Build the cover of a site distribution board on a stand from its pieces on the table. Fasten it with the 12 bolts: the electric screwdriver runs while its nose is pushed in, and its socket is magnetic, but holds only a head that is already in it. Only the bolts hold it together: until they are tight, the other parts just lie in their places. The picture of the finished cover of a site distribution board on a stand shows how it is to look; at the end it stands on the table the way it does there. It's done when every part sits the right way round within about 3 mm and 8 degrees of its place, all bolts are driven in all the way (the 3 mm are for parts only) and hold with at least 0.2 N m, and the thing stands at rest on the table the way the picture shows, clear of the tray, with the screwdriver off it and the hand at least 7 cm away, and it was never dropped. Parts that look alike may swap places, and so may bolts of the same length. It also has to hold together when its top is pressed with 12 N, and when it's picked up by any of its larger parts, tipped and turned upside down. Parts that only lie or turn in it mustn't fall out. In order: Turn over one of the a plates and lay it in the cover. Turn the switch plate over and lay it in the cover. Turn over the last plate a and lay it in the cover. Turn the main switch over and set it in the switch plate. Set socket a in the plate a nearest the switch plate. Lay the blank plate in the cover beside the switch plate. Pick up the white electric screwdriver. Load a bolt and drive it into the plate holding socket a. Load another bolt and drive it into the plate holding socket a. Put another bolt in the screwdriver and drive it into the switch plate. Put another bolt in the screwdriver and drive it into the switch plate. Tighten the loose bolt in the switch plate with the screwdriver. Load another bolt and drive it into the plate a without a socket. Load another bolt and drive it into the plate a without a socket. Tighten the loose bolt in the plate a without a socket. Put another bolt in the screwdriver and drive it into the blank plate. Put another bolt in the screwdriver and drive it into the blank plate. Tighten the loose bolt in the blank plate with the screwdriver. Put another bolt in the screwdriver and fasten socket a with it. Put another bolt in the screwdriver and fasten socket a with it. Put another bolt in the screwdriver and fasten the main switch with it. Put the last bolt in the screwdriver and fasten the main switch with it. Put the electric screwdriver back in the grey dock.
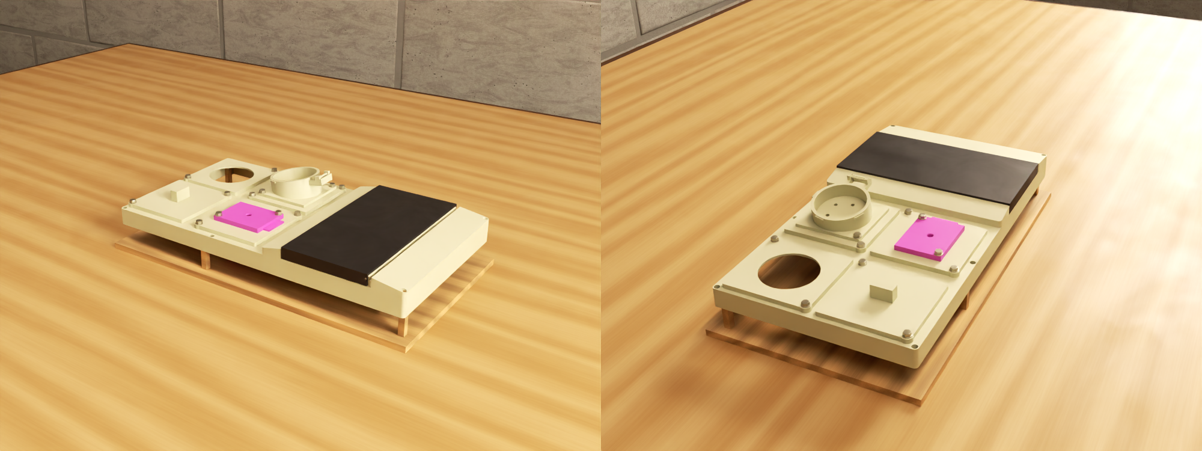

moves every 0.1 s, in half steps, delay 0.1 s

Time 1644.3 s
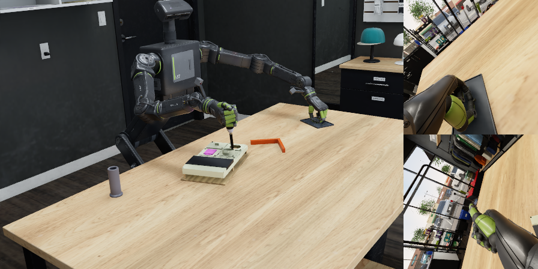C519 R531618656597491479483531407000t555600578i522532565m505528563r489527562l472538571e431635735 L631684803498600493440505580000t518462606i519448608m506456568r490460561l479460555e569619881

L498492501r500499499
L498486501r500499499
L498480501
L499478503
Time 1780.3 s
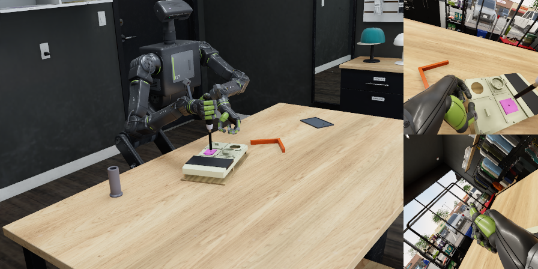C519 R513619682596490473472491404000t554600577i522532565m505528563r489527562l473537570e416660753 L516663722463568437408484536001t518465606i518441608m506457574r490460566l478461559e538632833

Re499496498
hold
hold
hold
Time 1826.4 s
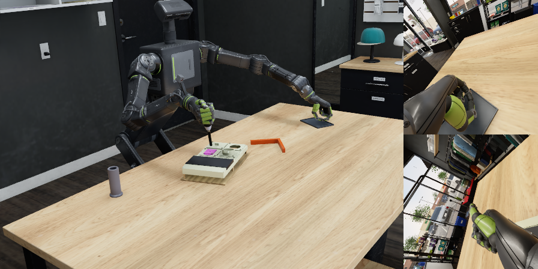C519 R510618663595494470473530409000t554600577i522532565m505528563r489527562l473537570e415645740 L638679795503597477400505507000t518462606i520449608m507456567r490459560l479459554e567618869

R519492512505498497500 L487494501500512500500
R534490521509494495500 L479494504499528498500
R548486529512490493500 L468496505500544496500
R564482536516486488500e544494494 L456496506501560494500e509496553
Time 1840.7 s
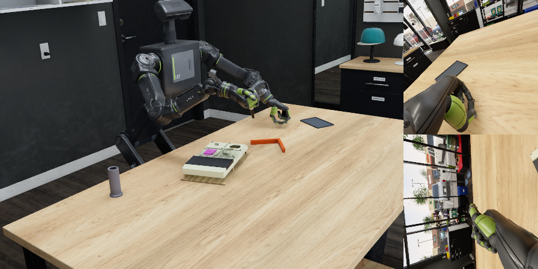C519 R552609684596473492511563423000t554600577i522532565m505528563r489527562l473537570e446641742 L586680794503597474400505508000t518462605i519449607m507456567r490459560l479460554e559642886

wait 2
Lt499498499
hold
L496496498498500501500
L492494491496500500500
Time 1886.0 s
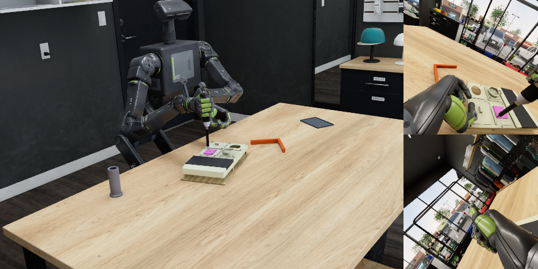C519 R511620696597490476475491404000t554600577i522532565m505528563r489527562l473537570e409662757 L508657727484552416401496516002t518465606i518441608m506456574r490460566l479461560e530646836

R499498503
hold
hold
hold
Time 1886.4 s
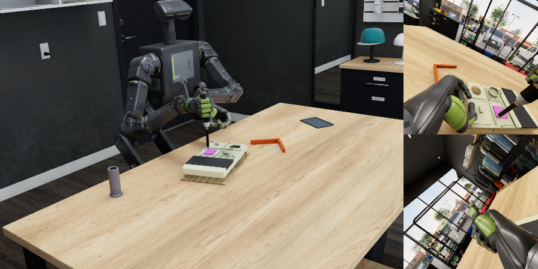C519 R511620696597490476475491404000t554600577i522532565m505528563r489527562l473537570e409662757 L508657727484552416401496516002t518465606i518441608m506456574r490460566l479461560e530646836

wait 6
R498498504
R498500504
R499500503
R499502503e494496499
R499502503
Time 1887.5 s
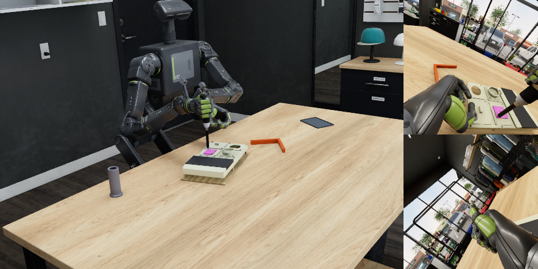C519 R510621696597490476475491404000t554600577i522532565m505528563r489527562l473537570e408662758 L508657727484552416401496516002t518465606i518441608m506456574r490460566l479461560e530645836

hold
hold
hold
hold
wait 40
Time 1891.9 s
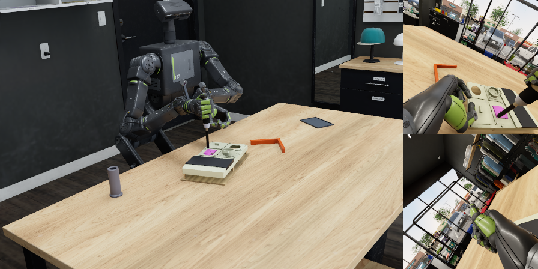C519 R510621696597490476475491404000t554600577i522532565m505528563r489527562l473537570e408662758 L508657727484552416401496516002t518465606i518441608m506456574r490460566l479461560e529645836

hold
hold
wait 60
R499498503
R501500502
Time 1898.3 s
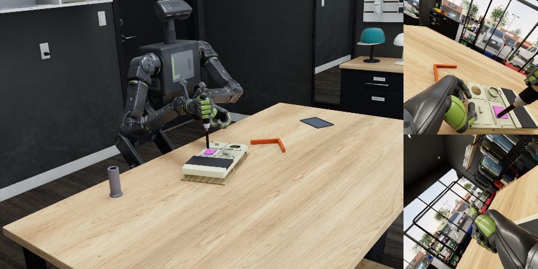C519 R510622696597490476475491404000t554600577i522532565m505528563r489527562l473537570e408662758 L508657727484552416401496516002t518465606i518441608m506456574r490460566l479461560e529645836

R501502502
R501504502
R502506503
hold
R501506502
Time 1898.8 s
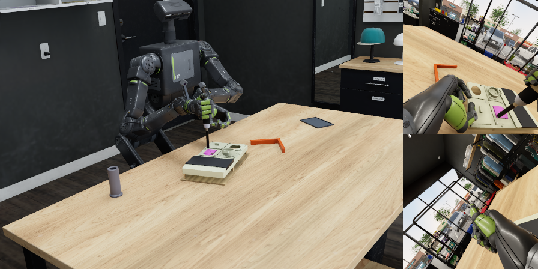C519 R511622696597490476475491404000t554600577i522532565m505528563r489527562l473537570e409663758 L508657728484552416401496516002t518465606i518441608m506456574r490460566l479461560e529645836

hold
R499506503
R500506504500500500500
hold
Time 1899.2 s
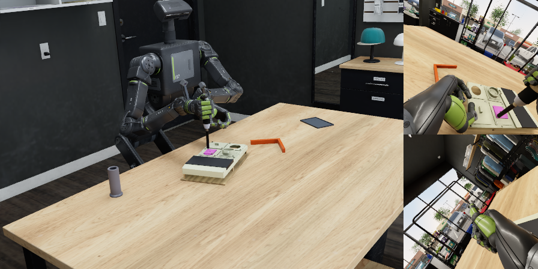C519 R511622697597490476475491404000t554600577i522532565m505528563r489527562l473537570e408663758 L508657728484552416401496516002t518465606i518441608m506456574r490460566l479461560e529645836

hold
R501508502
hold
R500508504
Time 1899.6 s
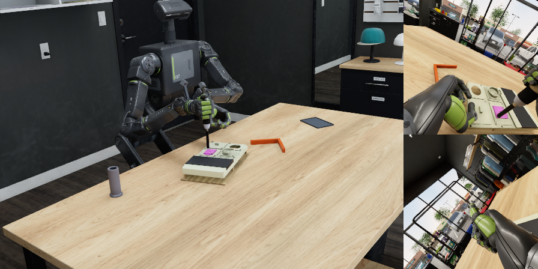C519 R511623697597491476475490404000t554600577i522532565m505528563r489527562l473537570e409663758 L508657728484552416401496516002t518465606i518441608m506456574r490460566l479461560e529645836

hold
R501508502
hold
R498508501
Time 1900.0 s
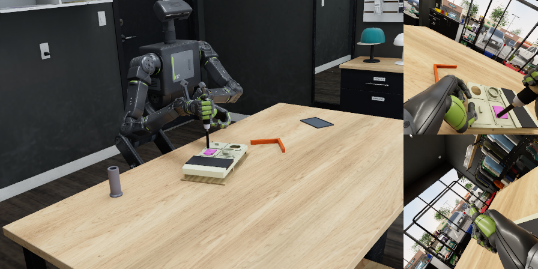C519 R511623697597491476475490404000t554600577i522532565m505528563r489527562l473537570e409663758 L508657728484552416401496516002t518465606i518441608m506456574r490460566l479461560e529645836

hold
hold
hold
hold
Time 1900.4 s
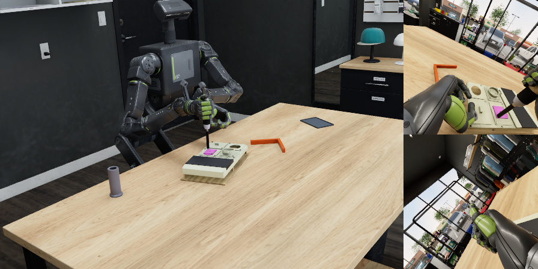C519 R511623697597491476475490404000t554600577i522532565m505528563r489527562l473537570e409663759 L508657728484552416401496516002t518465606i518441608m506456574r490460566l479461560e529645836

R500508500
hold
R501508502
R499510503
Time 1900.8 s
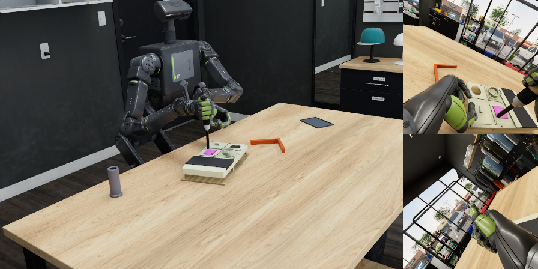C519 R511623697597491476475490404000t554600577i522532565m505528563r489527562l473537570e409663759 L508657728484552416401496516002t518465606i518441608m506456574r490460566l479461560e529645836

hold
hold
hold
hold
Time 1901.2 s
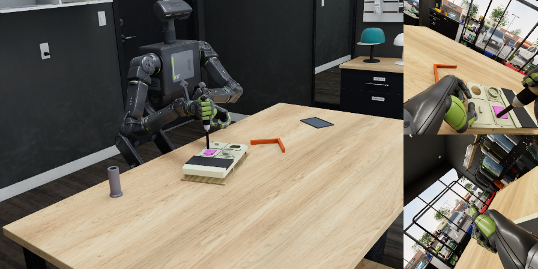C519 R511623697597491476475490404000t554600577i522532565m505528563r489527562l473537570e409663759 L508657728484552416401496516002t518465606i518441608m506456574r490460566l479461560e529645836

R501508502
hold
hold
hold
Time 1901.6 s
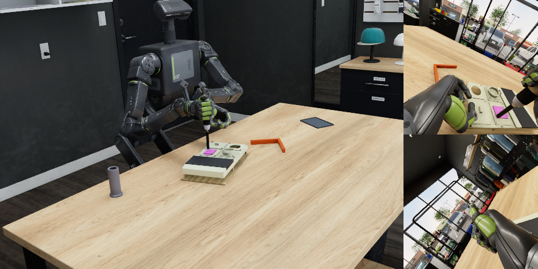C519 R511623697597491476475490404000t554600577i522532565m505528563r489527562l473537570e409663759 L508657728484552416401496516002t518465606i518441608m506456574r490460566l479461560e529645836

hold
hold
hold
hold
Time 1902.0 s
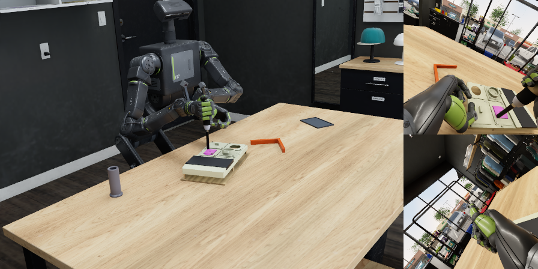C519 R511624697597491476475490404000t554600577i522532565m505528563r489527562l473537570e409663759 L508657728484552416401496516002t518465606i518441608m506456574r490460566l479461560e529645836

hold
R498508501
R498510501
Rl500500498
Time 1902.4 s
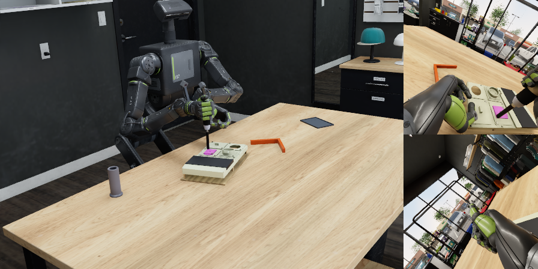C519 R511624697597491477476490403000t554600577i522532564m505528563r489527561l473537570e408663759 L508657728484552416401496516002t518465606i518441608m506456574r490460566l479461560e529645836

hold
Rr500502495
hold
hold
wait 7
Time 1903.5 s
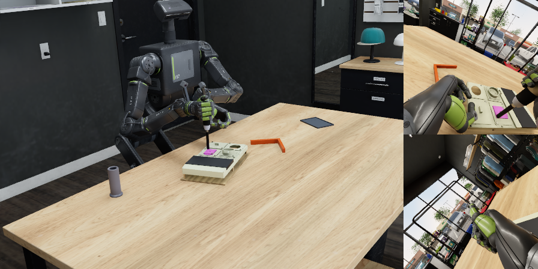C519 R511624697597491476475490404000t554600577i522532565m505528563r489527561l473537570e409663759 L508657728484552416401496516002t518465606i518441608m506456574r490460566l479461560e529645836

hold
hold
hold
hold
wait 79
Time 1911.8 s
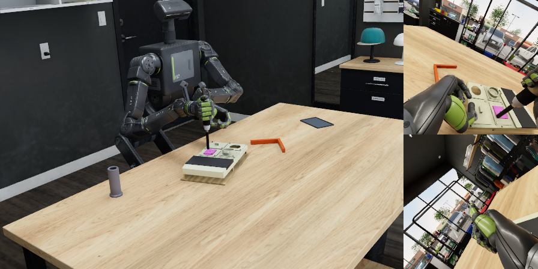C519 R511624697597491476475490404000t554600577i522532565m505528563r489527561l473537570e409663759 L508657728484552416401496516002t518465606i518441608m506456574r490460566l479461560e529645836

hold
hold
hold
hold
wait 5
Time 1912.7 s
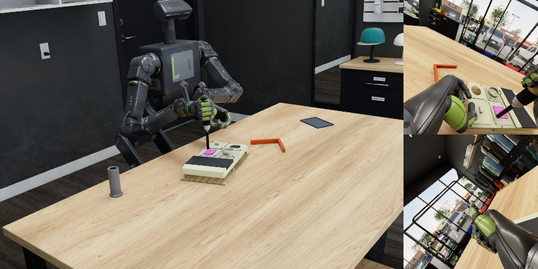C519 R511624697597491476475490404000t554600577i522532565m505528563r489527561l473537570e409663759 L508657728484552416401496516002t518465606i518441608m506456574r490460566l479461560e529645836

hold
hold
hold
hold
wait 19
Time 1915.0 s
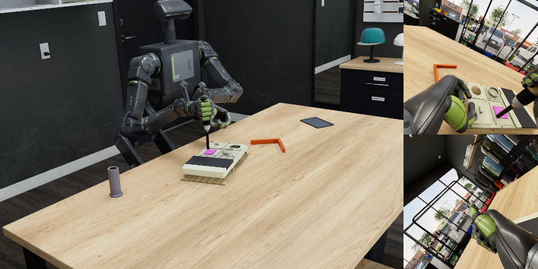C519 R511624697597491476475490404000t554600577i522532565m505528563r489527561l473537570e409663759 L508657728484552416401496516002t518465606i518441608m506456574r490460566l479461560e529645836

hold
hold
hold
hold
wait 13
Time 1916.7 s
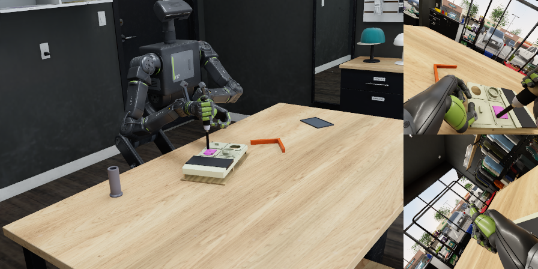C519 R511624697597491476475490404000t554600577i522532565m505528563r489527561l473537570e409663759 L508657728484552416401496516002t518465606i518441608m506456574r490460566l479461560e529645836

hold
hold
hold
hold
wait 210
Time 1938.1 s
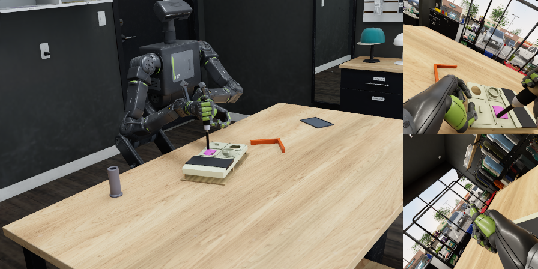C519 R511624697597491476475490404000t554600577i522532565m505528563r489527561l473537570e409663759 L508657728484552416401496516002t518465606i518441608m506456574r490460566l479461560e529645836

hold
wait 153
L500496504
R499504503 L504488510e511494503
R499500503 L508478516e525482503
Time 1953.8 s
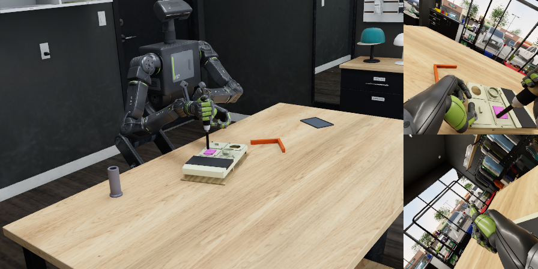C519 R511624697597491476475490404000t554600577i522532565m505528563r489527561l473537570e409663759 L508656728484552416401496516002t518465606i518441608m506456574r490460566l479461560e530645836

R499498503 L510460527e542462503
R499498498502500499500 L514444538e556444503
R496500490508500498500 L518434545e556446510
R492502479514500496500 L521432550
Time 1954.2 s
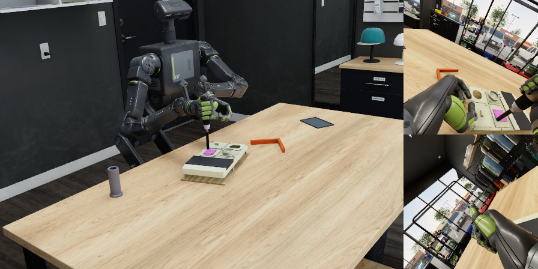C519 R511623696597491476475491404000t554600577i522532565m505528563r489527561l473537570e408663758 L510649733484551416401496516002t518465606i518441608m506456574r490460566l479461560e538638837

R490504469520500495500 L519432547e538472519
R490506461526500496500e492478475 L516442542
R489508455529500494500e492474472 L512460528
R490510457529502494500 L508476514
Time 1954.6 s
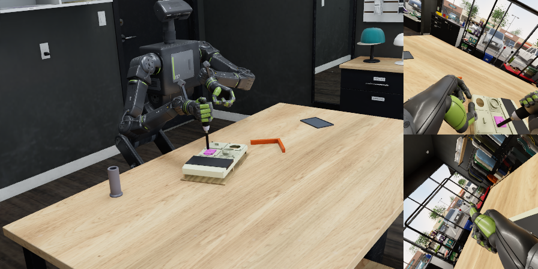C519 R509624688596491475476508403000t554600577i522532565m505528563r489526561l473537570e407658753 L515634744484551416401496516002t518465606i518441608m506456574r490460566l479461560e547630841

R491512459527502495500e495476477 L502488508
R492510465525500494500
R495508477517500497500
R497506488511500498500
